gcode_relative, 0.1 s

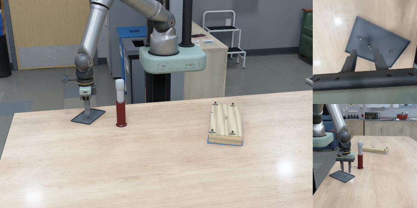R 384 -414 46, 0 0 -100, -100 7 0, 36. Base. Camera 2040 -420 771, -90 17 -39, 19 98 0

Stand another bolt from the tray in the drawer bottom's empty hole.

G91 G1 X0.0 Y0.0 Z0.0 A0.1 B-0.1 C-4.1 S36.0
